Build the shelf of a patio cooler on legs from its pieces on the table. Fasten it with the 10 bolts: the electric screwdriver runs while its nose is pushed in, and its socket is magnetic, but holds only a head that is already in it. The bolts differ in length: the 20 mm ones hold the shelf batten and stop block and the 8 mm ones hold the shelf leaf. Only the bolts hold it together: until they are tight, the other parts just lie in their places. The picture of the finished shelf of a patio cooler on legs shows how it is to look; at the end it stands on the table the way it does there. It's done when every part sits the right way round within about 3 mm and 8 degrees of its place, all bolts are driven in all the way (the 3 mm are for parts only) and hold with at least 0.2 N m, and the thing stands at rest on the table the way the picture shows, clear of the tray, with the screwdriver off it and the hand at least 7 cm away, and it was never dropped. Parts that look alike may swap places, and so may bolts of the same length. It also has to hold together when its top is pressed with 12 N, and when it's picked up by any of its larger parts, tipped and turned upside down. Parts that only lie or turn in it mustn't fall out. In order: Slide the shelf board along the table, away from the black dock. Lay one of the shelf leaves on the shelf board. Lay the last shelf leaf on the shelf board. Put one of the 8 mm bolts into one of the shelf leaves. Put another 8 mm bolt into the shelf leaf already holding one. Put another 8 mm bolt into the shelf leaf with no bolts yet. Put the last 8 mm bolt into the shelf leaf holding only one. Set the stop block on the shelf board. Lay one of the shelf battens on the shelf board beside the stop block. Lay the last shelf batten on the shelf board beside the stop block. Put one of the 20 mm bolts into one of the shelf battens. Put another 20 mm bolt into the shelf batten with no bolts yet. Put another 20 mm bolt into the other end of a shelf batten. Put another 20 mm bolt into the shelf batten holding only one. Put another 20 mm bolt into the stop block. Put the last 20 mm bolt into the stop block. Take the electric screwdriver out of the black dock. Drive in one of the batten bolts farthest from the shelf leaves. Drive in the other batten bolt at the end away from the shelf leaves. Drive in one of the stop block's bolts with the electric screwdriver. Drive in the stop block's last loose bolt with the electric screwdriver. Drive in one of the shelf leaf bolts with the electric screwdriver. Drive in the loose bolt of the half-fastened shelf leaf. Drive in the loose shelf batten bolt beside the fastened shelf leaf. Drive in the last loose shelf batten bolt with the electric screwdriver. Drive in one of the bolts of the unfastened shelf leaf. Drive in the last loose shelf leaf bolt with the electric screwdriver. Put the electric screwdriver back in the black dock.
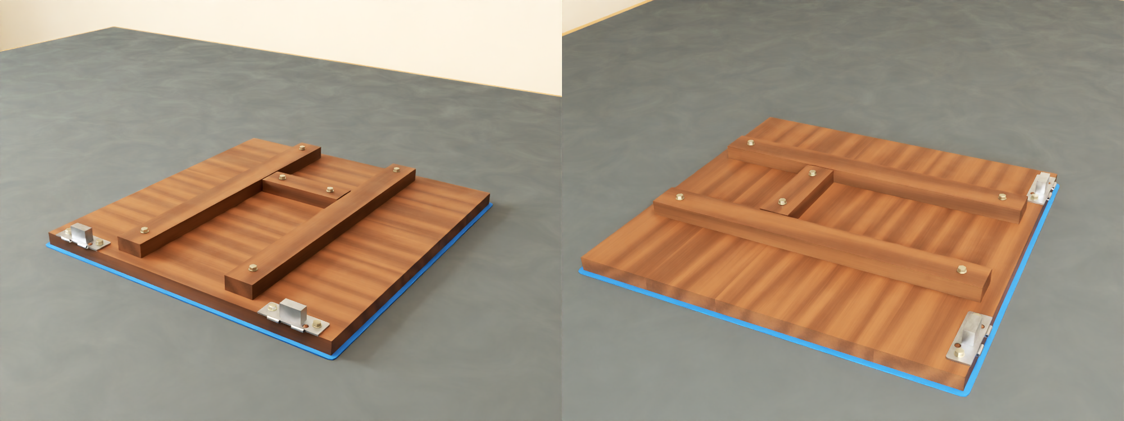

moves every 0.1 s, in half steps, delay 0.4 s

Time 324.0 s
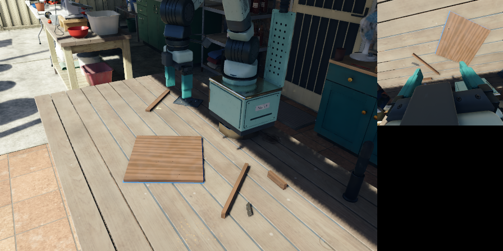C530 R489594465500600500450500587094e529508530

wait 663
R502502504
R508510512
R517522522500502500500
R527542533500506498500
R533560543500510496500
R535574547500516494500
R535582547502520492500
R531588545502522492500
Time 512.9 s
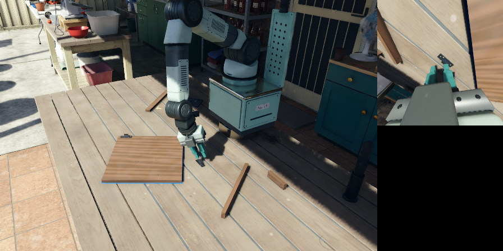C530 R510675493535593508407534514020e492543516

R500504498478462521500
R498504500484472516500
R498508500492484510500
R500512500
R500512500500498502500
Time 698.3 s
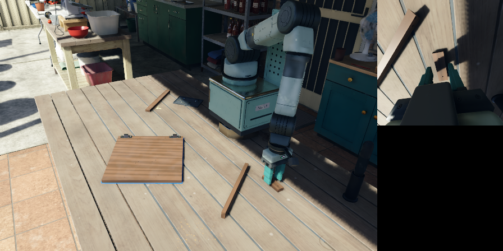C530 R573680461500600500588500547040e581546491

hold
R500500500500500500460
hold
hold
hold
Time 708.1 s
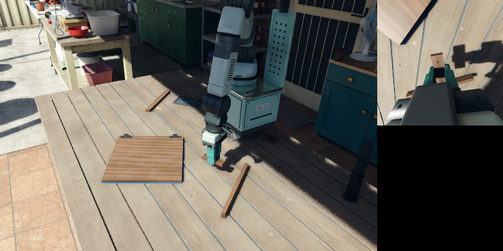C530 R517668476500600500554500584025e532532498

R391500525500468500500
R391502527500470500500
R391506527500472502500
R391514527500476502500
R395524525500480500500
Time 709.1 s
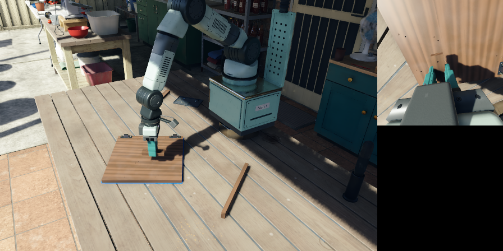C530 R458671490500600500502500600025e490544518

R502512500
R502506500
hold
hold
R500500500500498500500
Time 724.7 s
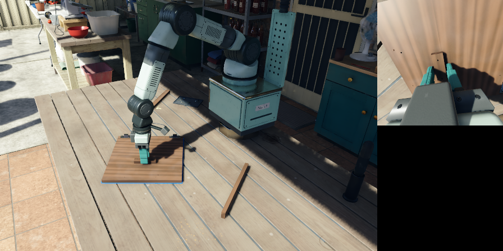C530 R455676491500600500500500600034e489547518

R586486432514462490500
R590492428514458490500
R590492428512458490500
R588492432512458488500
R586492434512458486500
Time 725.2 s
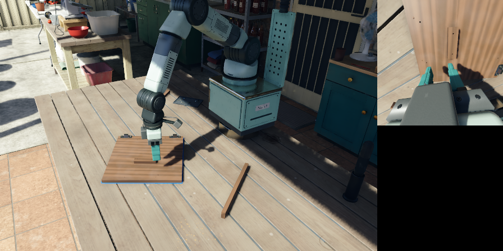C530 R469666479503600506482495598040e498541512

R590492432512458484500
R588494432510458484500
R586498434510460482500
R588500436510460482500
R588502436508462482500
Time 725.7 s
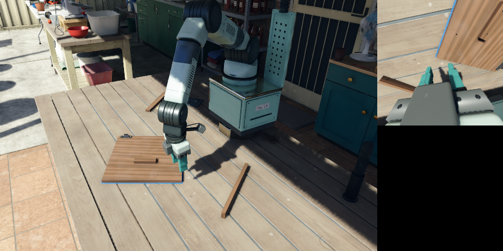C530 R494664459509597521443488581040e510548497

R588506436508464480500
R582518436506470482500
R573528442504478488500
R553538459502488494500
R529544475502494496500
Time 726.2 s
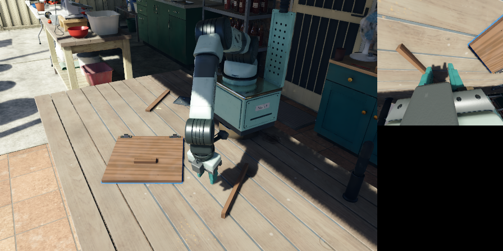C530 R517663441515593533416494554040e519563486

R510536488
R504524496
R500514500
R500510502
R498504500
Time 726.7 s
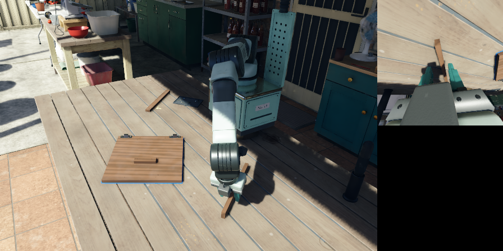C530 R531670430517591539409499542040e527579480

hold
hold
hold
hold
hold
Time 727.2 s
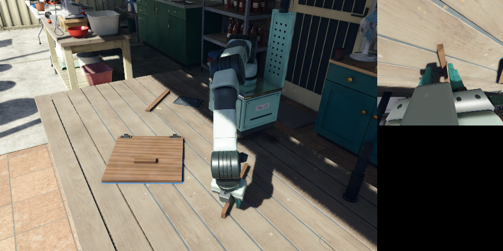C530 R531674430517591539409500541040e528583479

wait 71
R500506500
R502518498
R504520498
R506510498
R508498496
R512492496
R514492496
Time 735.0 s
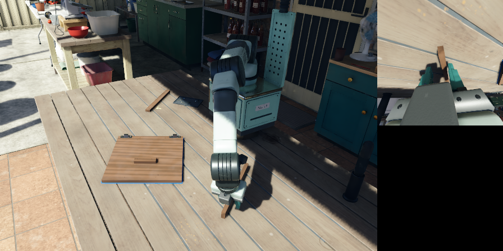C530 R531677430517591539409500542040e528585479

R514494494
R512496496
R506498498
hold
hold
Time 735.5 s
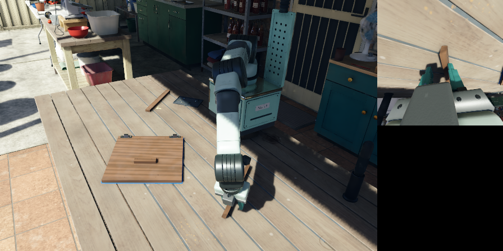C530 R534676429517591539409500541040e530586479

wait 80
R498502500
R492510504
R488520506
R490524504
R496524500
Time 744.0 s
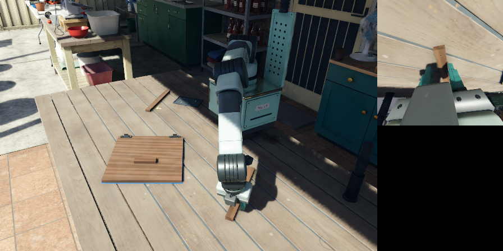C530 R535676428517591539409500542040e531586478

R500518500
R500512500
hold
R500502500
R500500500500500500460
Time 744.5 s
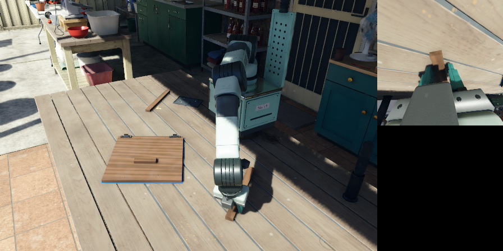C530 R533681429517591539409500542040e530590479

hold
R500500500
hold
hold
hold
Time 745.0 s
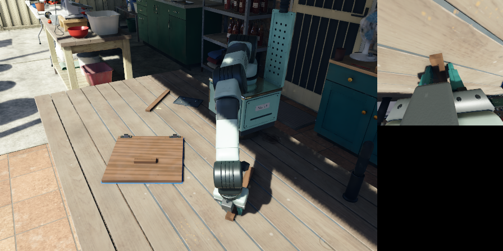C530 R533682429517591539409500542040e530591478

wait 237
R502490500
R502476500
R490460502500502500500
R470448507500508500500
R446452517500516500500
R425464526500524500500
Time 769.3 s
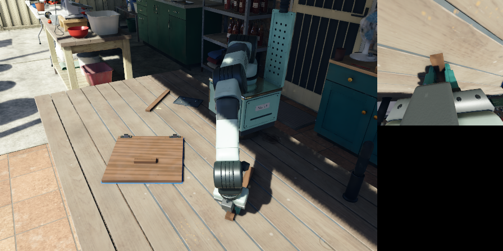C530 R533680429517591539409500541025e530589479

R407474534502534500500
R403482538502540498500
R407490544500544498500
R407492550500548500500
R409494556502552500500
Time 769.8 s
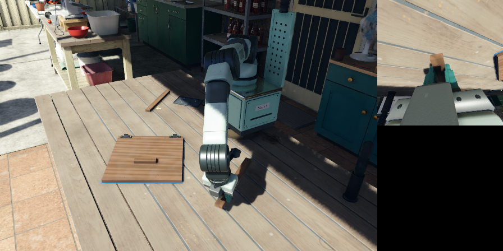C530 R520670433522591535416500554025e518576484

R413492558502552500500
R415492560500552500500
R414492564500554500500
R416494568500554500500
R420494572500556500500e444468571
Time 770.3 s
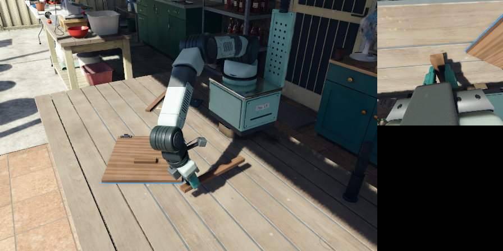C530 R496667446536591523446500584025e500567496

R424496578500558500500
R430496580500560498500
R436496584500560500500
R436496588502562500500
R440498587500564500500
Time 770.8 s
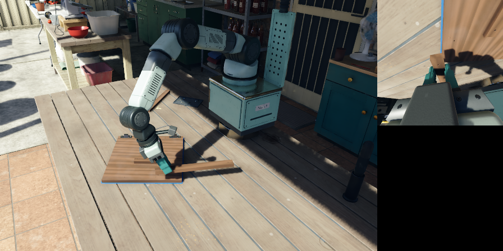C530 R475666464542591503494500600025e485558514

R444498589500566498500
R452498589500566500500
R458500585500566500500
R462502583500566500500
R466502579500566498500
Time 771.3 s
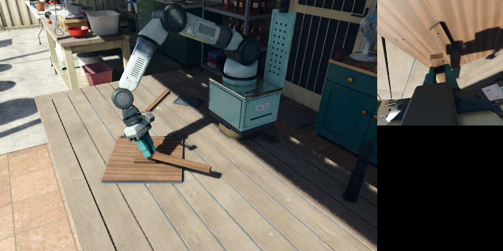C530 R458665487537591479549500587025e477549534

R468504577500568500500
R468506571500566500500
R462514567500558500500
R455526561500546500500
R463538549500532500500
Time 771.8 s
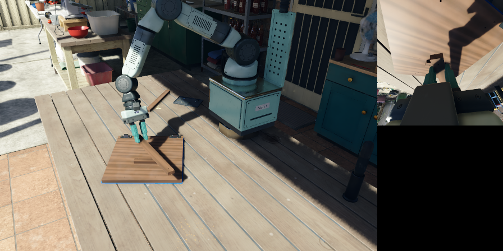C530 R449665507521591463587500549025e475543549

R481542528500518500500
R496538512
R502528504500502500500
R502514500
R504508500
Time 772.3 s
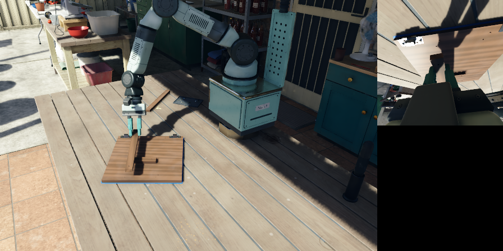C530 R439672524501591458600500502025e472547565

R502504500
hold
R500500500
hold
hold
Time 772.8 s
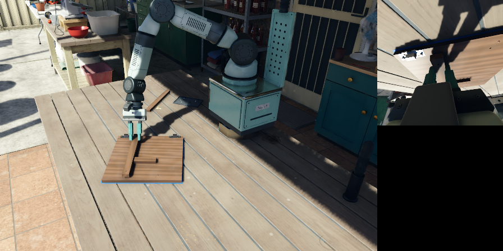C530 R439677525500591458600500500025e470550566

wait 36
R502500500
R502502500
R502504500
R502504500
R500504500
R500504500
hold
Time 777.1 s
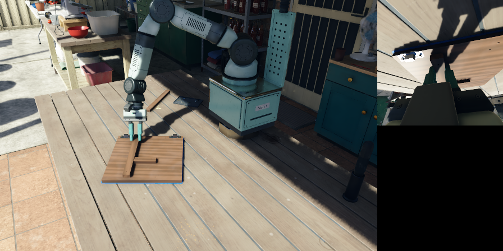C530 R440678525500591458600500500025e470551567

hold
hold
hold
hold
hold
hold
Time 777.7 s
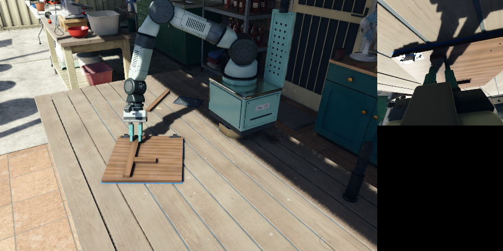C530 R440679525500591458600500500025e469551567

hold
hold
hold
hold
hold
hold
hold
hold
hold
hold
hold
hold
hold
hold
hold
hold
R500502500500500500515
R500502500500500500509
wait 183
R500496500
R500480500
R500464504502500500506
R500450520
R503448540504502498500
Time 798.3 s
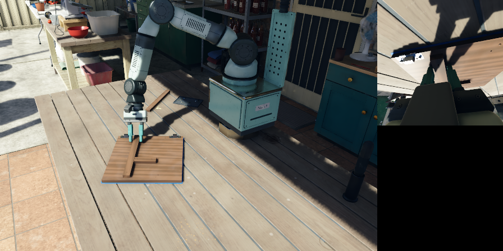C530 R440679525500591458600500500034e469551567

R504458572508506496500
R506474594512508496500
R507486610514510496500
R505492616516512496500
R505498614518514496500
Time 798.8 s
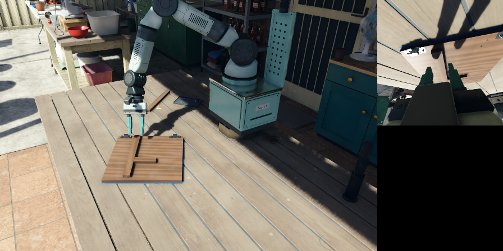C530 R440668531501592460600499499040e475541567

R507500614520514496500
R507500614520512498500
R505500614520514498500
R503502616520514498500e500502520
R503506614520514498500
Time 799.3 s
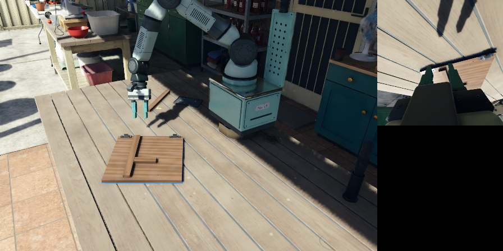C530 R442665557500596471599496489040e478536571

R505510618520514500500
R505514612518512500500
R504524604514510500500
R504534590512508500500
R503544560508506500500
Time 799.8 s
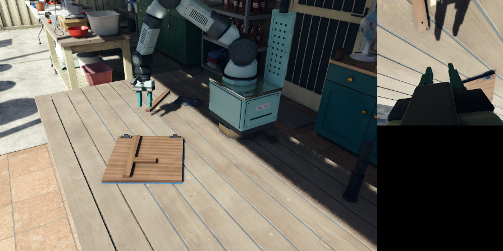C530 R443666587500599488597497476040e478536576

R503544528
R502534512
R500522504
R500514500
R500508500
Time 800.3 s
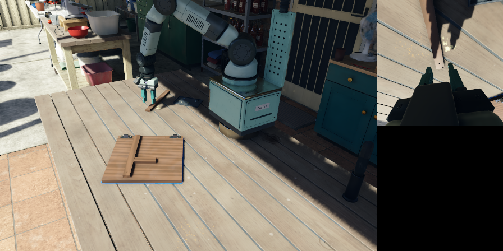C530 R445674612500600500595499467040e474546585

hold
hold
hold
hold
hold
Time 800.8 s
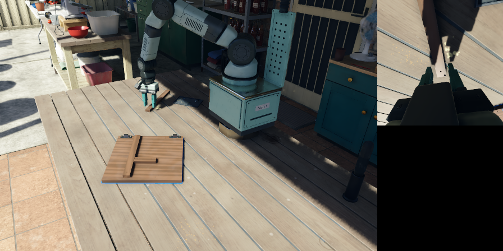C530 R445679613500600500595500467040e473548586

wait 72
R500502500
R500512500
R500522500
R500522500
R500516500
hold
hold
R500500500500500500460
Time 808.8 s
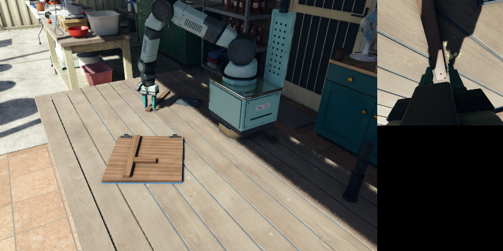C530 R445682613500600500595500467040e472551587

hold
hold
hold
hold
hold
hold
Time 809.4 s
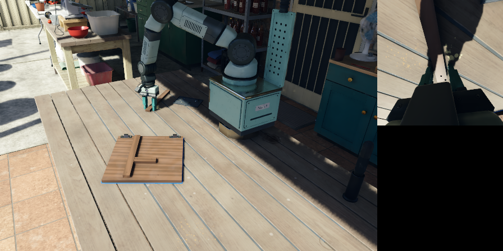C530 R445683613500600500595500468035e472552588

hold
hold
hold
hold
hold
hold
hold
hold
hold
hold
hold
hold
R500500500
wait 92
R500492500
R500476498
R496458484498500500500
R487450462494498502500
R481442440488496504500
R482434422478492507500
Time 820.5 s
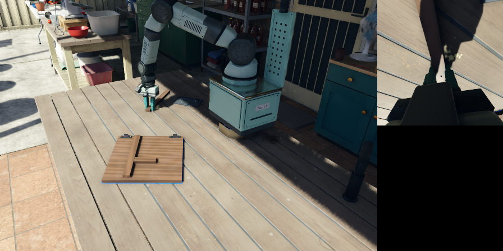C530 R445683613500600500595500467025e472551588

R488422414470490509500
R496414420462488509500
R502406426456484509500
R506402432452484509500
R510396436448482509500
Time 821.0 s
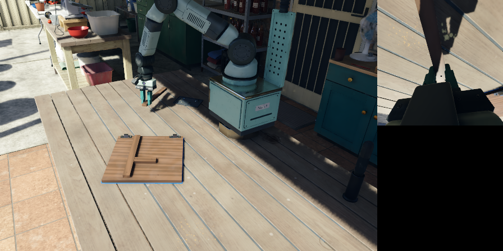C530 R442669601497600491595500470025e477540584

R517392440442480509500
R521392449438480507500
R525398461436480504500
R527408473434478502500
R526420485432478500500
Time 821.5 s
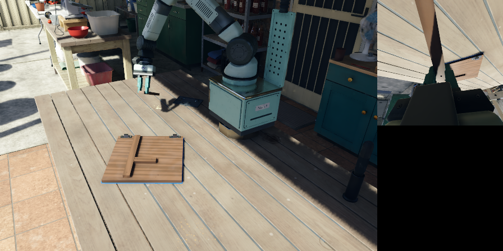C530 R443642580493586449599500485025e494525596

R522438495434480498500
R520452504434478496500e480576571
R520470498440480493500
R520490484450484493500
R517510474466490495500
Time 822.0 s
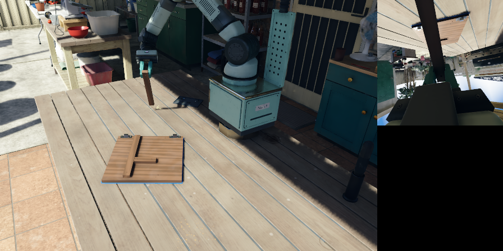C530 R449620572502550413600499502025e497528607

R513526472480494496500
R507532478492496498500
R504528488
R500520498500500500500
R500512502
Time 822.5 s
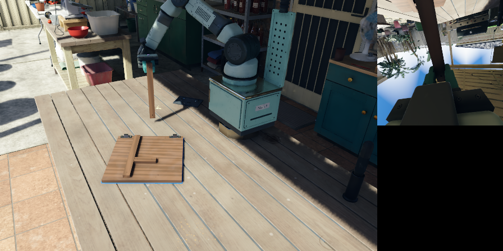C530 R454615569518503402598500518025e490548620

hold
hold
R500500500
hold
hold
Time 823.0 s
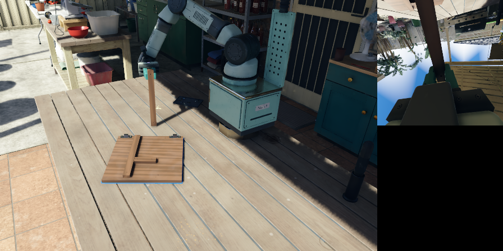C530 R455620567519500402598500519025e488552620

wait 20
R500504500
R502506500500500500514
R502506500500500500513
hold
hold
hold
hold
